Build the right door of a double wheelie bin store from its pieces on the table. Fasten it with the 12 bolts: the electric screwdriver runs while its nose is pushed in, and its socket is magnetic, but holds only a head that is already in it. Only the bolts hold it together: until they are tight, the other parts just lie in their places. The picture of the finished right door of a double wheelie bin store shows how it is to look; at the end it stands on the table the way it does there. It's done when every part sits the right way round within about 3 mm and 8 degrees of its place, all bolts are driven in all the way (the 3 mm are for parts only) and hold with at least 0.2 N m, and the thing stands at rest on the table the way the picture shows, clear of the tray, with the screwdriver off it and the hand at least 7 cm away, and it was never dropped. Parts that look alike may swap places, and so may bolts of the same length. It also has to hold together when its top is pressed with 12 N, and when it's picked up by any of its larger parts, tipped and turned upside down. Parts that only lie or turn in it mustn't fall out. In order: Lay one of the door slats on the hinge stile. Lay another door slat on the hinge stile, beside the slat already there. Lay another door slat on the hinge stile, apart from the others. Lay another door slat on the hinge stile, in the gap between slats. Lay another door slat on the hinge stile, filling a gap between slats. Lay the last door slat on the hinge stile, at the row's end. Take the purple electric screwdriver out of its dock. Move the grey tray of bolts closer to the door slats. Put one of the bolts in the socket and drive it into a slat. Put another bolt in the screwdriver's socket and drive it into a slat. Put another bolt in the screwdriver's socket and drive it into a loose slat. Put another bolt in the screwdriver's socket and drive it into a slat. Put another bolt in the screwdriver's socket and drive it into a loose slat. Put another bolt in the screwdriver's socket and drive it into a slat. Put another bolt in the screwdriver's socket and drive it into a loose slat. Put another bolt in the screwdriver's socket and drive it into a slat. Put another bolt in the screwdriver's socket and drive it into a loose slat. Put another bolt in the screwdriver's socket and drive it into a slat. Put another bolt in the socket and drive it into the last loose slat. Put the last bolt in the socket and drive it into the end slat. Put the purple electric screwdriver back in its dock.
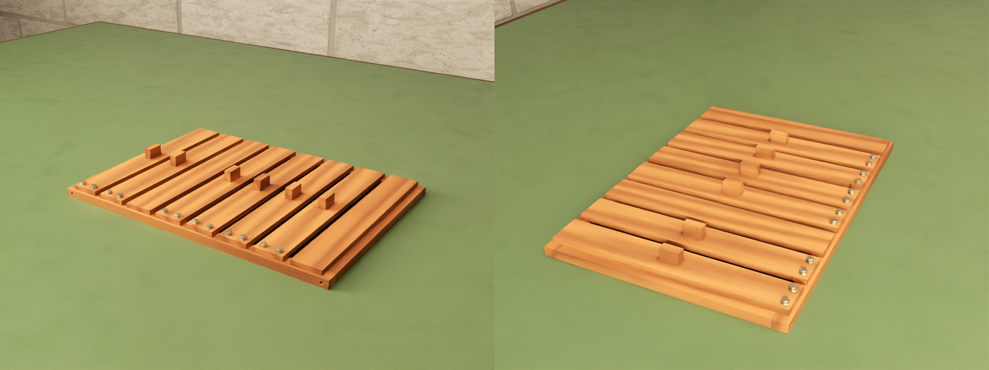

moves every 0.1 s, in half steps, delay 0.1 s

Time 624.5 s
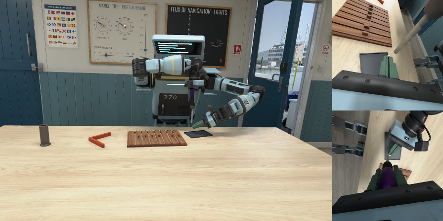C514 R542562556500600500560500420034e465515551 L543600554415551513504481598002e650551591

hold
hold
hold
hold
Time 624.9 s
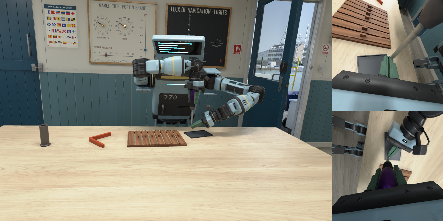C514 R542563556500600500560500420034e465515551 L542600554415551513504481598002e649551590

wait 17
R498498496
R496500493
R496502491
R496506493
R498506496
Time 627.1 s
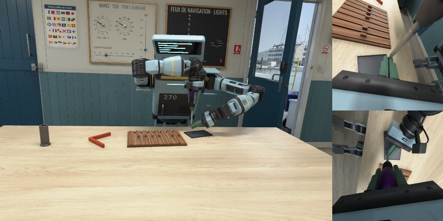C514 R541564554500600500560500420034e464516551 L542600554415551513504482598002e649551590

R499504498
R499502498
R499502498
R501500497
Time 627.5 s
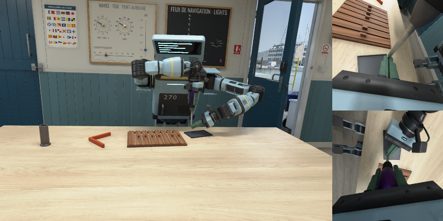C514 R541565554501600500560500420034e464517551 L542600554415552513504481598002e649551590

R504498498
L500500500492500502500
R500498500 L499500498482500500500
R498498501 L499500498476500501500e507492505
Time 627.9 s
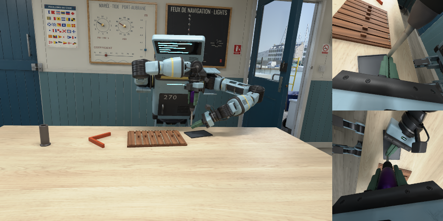C514 R541565554500600500560500420034e465517551 L542600554415551512504484599002e650551591

Re496494502 L498500496476500501500
R501498502 L499500498482500500500
hold
hold
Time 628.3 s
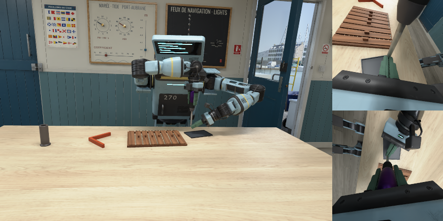C514 R541565554500600500560500420034e464516551 L542600553415553503504501600002e651549592

R500498500
hold
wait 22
L500502500500500500514
L500502500500500500508
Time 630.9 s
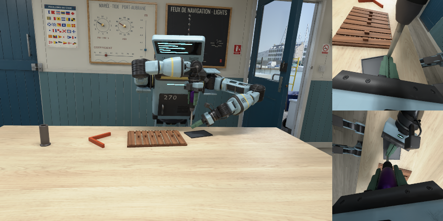C514 R541565554500600500560500420034e464516551 L542600554415553503504500600002e651549592

hold
hold
hold
L511492499
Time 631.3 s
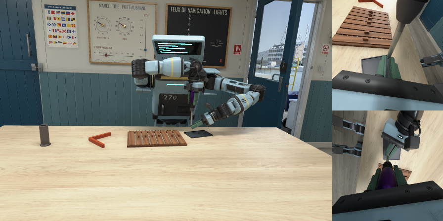C514 R541565554500600500560500420034e464516551 L542600553415553503504500600010e651550592

L525482496
R494498501500510500500 L535478498
R484498504500524500500 L536478500
R471496505500538500500 L525484501
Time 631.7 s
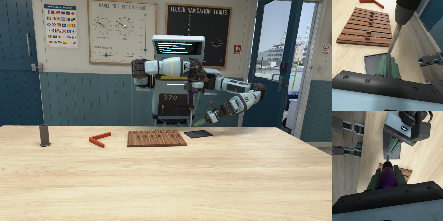C514 R540565554500600500553500415034e463516551 L548596553415553503504500600010e655548597

R465496506500548500500 L509494500500500500491
R463496507500552500500e463484507 L486502494501500497500
R463494507500554500500 L466506490500502496500
R462492508501556502500 L445506483500504491500e458484443
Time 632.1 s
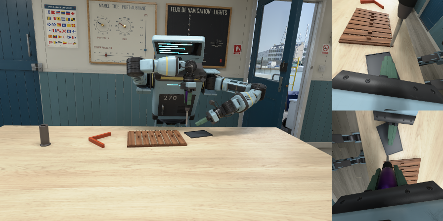C514 R533565555501600499523499403034e457514552 L547596552416554503504500600000e655548597

R463492507500556500500 L430506477498504487500
R463496507502554499500 L421508472497504486500
R464498504502554499500 L420512473500502487500
R466500504500550500500 L420508473500502487500e418468429
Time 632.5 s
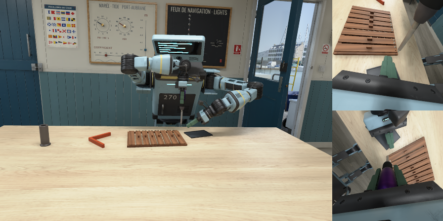C514 R525564557501600500483500401034e449511553 L532598547421561505507500600000e643544583

R469508504500544500500 L426512477499504485500
R478514504501528502500 L447520484
R490518503e492500502 L474530493
R500514500 L495534498
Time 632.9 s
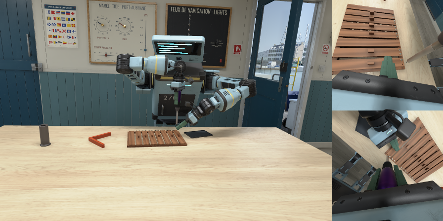C514 R519567558500600500457500410034e442510555 L518602543426567507509500600000e626541570

L497524499
R500498500 L497516499
L498510501
L500508500499500498500
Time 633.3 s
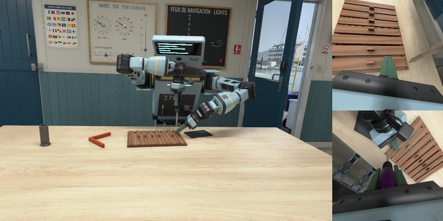C514 R520567558500600500458500409034e443511555 L518606543426566507509500600000e626543570

hold
hold
hold
hold
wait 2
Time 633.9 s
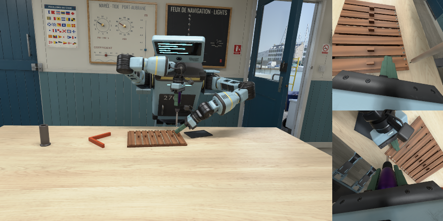C514 R520567558500600500458500409034e443511555 L518606543426567506509501600000e625543569

hold
hold
hold
hold
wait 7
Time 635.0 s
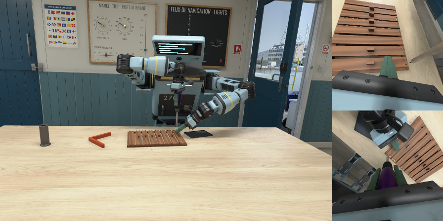C514 R520567558500600500458500409034e443511555 L518606543426567506509501600000e625543569

hold
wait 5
R500500500
R500506500
R499512498
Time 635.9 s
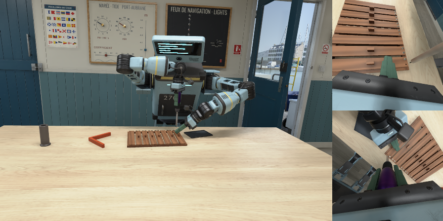C514 R520567558500600500458500409034e443511555 L518606543426567506509501600000e625543569

R499516498
R500516500
R501514502
R500512500
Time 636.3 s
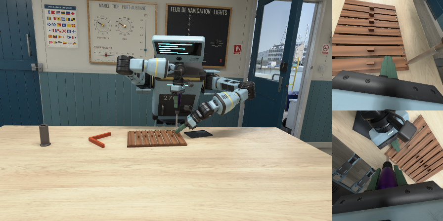C514 R520571558500600500458500409034e443512554 L518606543426567506509501600000e625543569

R500508500
R500506500
hold
hold
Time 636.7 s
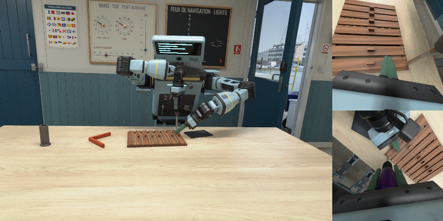C514 R520573558500600500458500409034e443514554 L518606543426567506509501600000e625543569

hold
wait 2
R500504500
R500510500
R500514500
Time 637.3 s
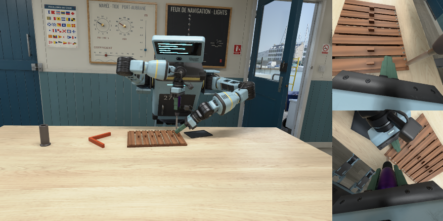C514 R520574558500600500458500409034e443514554 L518606543426567506509501600000e625543569

R502514499
R502516499
R500510500
hold
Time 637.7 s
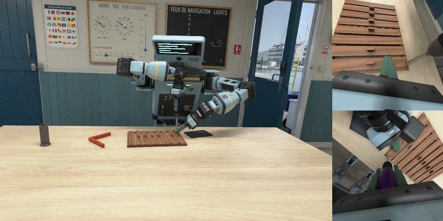C514 R520575558499600500458499409034e443515553 L518606543426567506509501600000e625543569

hold
hold
hold
hold
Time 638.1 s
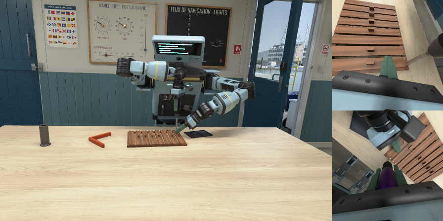C514 R520575558499600500458499409034e443515553 L518606543426567506509501600000e625543569

hold
R500510500
hold
hold
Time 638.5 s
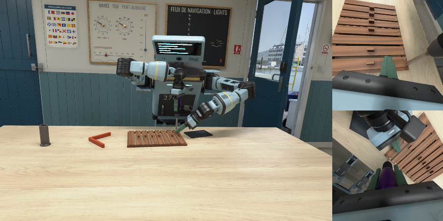C514 R520576558499600500458499409034e443515553 L518606543426567506509501600000e625543569

hold
hold
hold
hold
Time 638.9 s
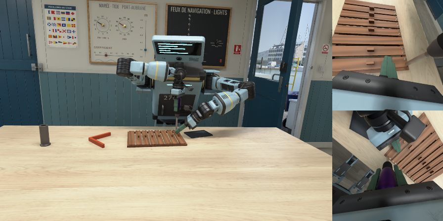C514 R520576558499600500458499409034e443515553 L518606543426567506509501600000e625543569

R500510500
hold
hold
hold
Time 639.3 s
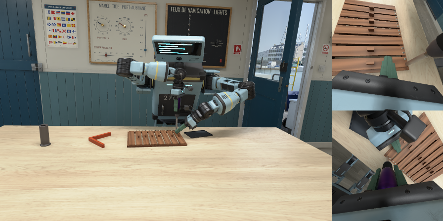C514 R520576558499600500458499409034e443515553 L518606543426567506509501600000e625543569

hold
hold
R500510500
hold
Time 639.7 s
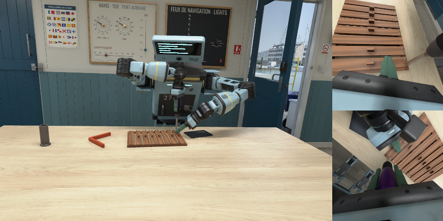C514 R520576558499600500458499409034e443515553 L518606543426567506509501600000e625543569

hold
hold
hold
hold
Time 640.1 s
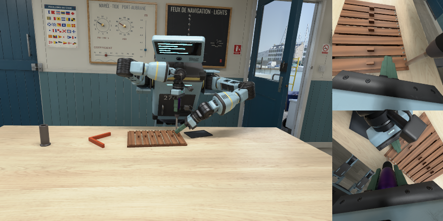C514 R520576558499600500458499409034e443515553 L518606543426567506509501600000e625543569

R500510500
hold
hold
hold
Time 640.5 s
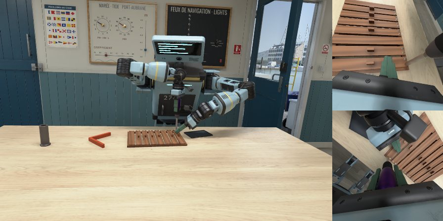C514 R520576558500600500458500409034e443516553 L518606543426567506509501600000e625543569

hold
hold
hold
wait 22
R500504500
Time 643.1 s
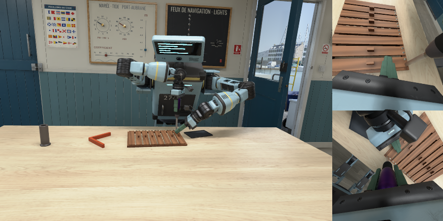C514 R520576558500600500458500409034e443516553 L518606543426567506509501600000e625543569

R500500500
R500492500
R500486500
R502478499
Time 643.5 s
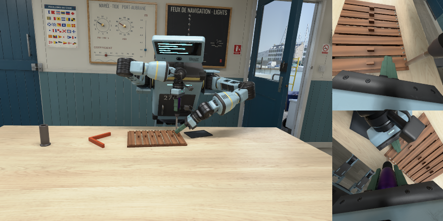C514 R520575558500600500458500409034e443515553 L518606543426567506509501600000e625543569

R503468501
R493470499 L501500502
R479476497 L501486502
R460478496 L501462502500500500530
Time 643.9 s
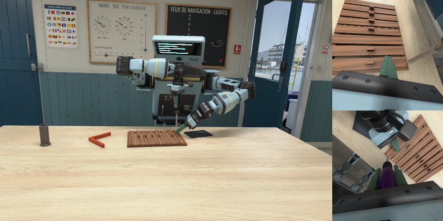C514 R518569557500600500458500409034e441513554 L518605543426567507509500600000e625542569

R445472496 L503438501
R443470497e441490525 L502422499
R452476497 L500412500e505446506
R468486498500500500500 L500408500
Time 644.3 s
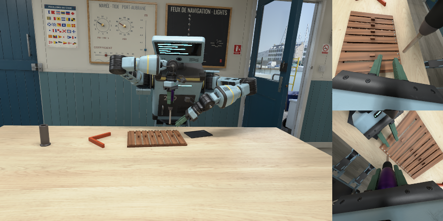C514 R508565557500600500458500409034e432512558 L518592543426567506509500600030e627537570

R486492498 L499406498
L501420502
L501432502
L499458503
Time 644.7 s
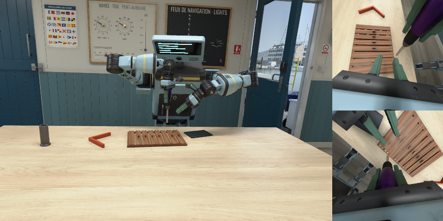C514 R505563557500600500458500409034e427511560 L518573543426567506509501600030e628526572

L498480501
hold
hold
hold
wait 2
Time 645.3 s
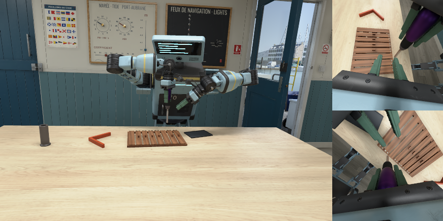C514 R505563557500600500458500409034e427511560 L518569543426567506509500600030e629524573

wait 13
R500496500
R502476499
R502454499
R502440499
R500442500
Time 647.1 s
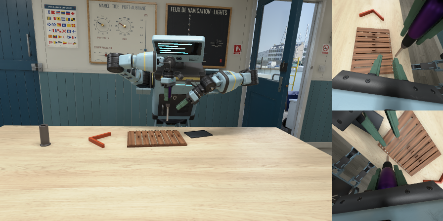C514 R505557556500600500458500409034e428508561 L518569543426567506509500600030e629524573

R500462500
R500486500
hold
hold
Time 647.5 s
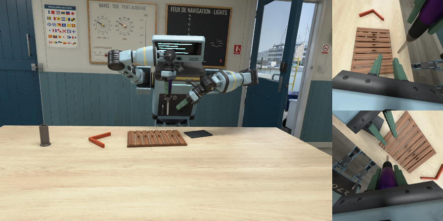C514 R505551556500600500458500409034e428506562 L518569543426567506509500600030e629524573

hold
B500497500
B500492500
B500485500
B500479500
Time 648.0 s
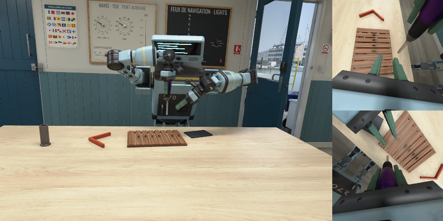C514 R502551556500600500458500409034e425506561 L515569543426567506509500600030e625524573

B500474500
B500470500
B500467500
B500465500
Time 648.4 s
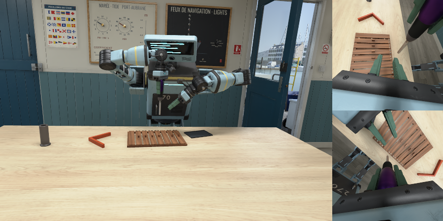C514 R491551555500600500458500409034e417506560 L505569542426567506509500600030e617524572

B500465500
B500466499
B500469499
B500473500
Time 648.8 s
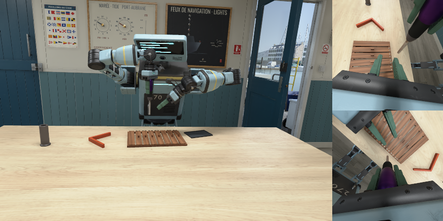C514 R475551554500600500458500409034e398506559 L488569540426567507509500600030e598524570

B500478500
B500484500
B500490500
hold
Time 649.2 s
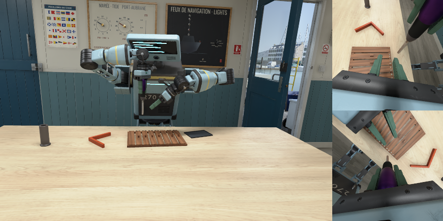C514 R467551553500600500458500409034e391506558 L480569540426567507509500600030e591524569

hold
hold
hold
hold
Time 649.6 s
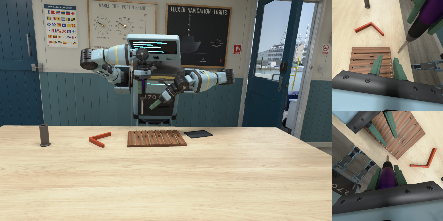C514 R468551553500600500458500409034e391506558 L481569540426567506509500600030e591524569

hold
L500500500
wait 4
R491496496500502500500
R470494486500508500500
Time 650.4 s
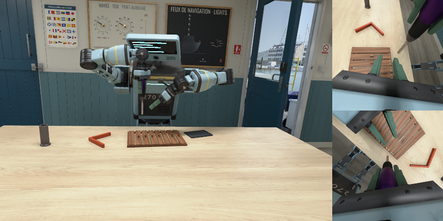C514 R467551553500600500457500410034e390506558 L481569540426567506509500600030e591524569

R449492474500514500500
R428492462500520500500
R413490456500522500500
R409492456500524500500e436516537
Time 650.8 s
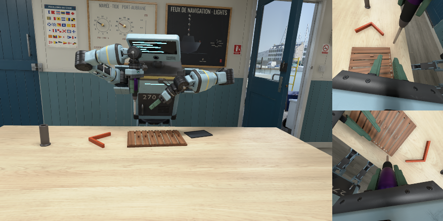C514 R452549545501600500446500416034e379509563 L480569540426567506509500600030e591524569

R408492454500524500500
R408490454498524501500
R408490454501524502500
R408488454501524502500e462510532
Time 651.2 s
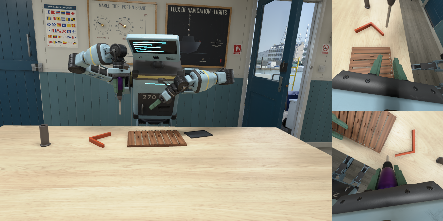C514 R435548537501600500433500426034e369513569 L480569540426567506509500600030e591524569

R410490453498524501500
R411492455498524501500
R411494457500524500500
R410492453500524500500
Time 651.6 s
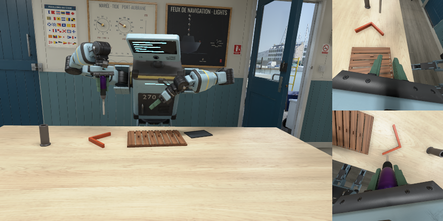C514 R413546526501600500419501441034e360517577 L480569540426567506509500600030e591524569

R410488453498524501500e487502515
R411488453498524501500
R412488454499524503500
R412490454499524503500
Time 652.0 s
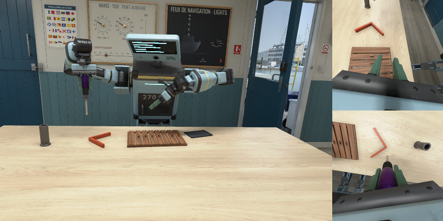C514 R396544517501600500411501454034e359517579 L480569540426567506509500600030e591524569

R411490453498524501500e506492495
R411488453500524500500
R411486453498524501500
R413488452499524503500
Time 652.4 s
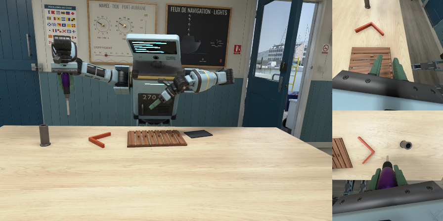C514 R376543507501600501404501471034e360517577 L480569540426567506509500600030e591524569

R420490455499522503500
R431492461498518501500
R438492466498516501500
R451500473499514503500
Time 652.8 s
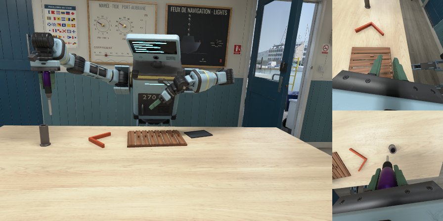C514 R358541498501600500401501488034e369514569 L480569540426567506509500600030e591524569

R470514481499508503500
R487520488
R496512493
hold
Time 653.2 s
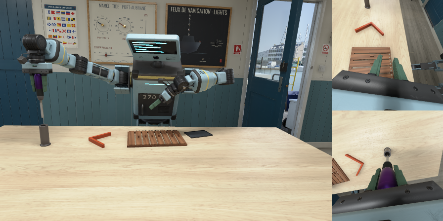C514 R353544495500600500400500491034e373515566 L480569540426567506509500600030e591524569

R502496499
hold
hold
hold
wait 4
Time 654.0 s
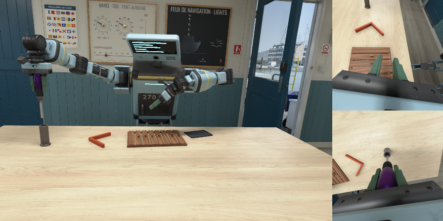C514 R353544495500600500400500491034e373515565 L480569540426567507509500600030e591524569

R501500502
R503506501
R503516501
R504526503
R502536504e473514518
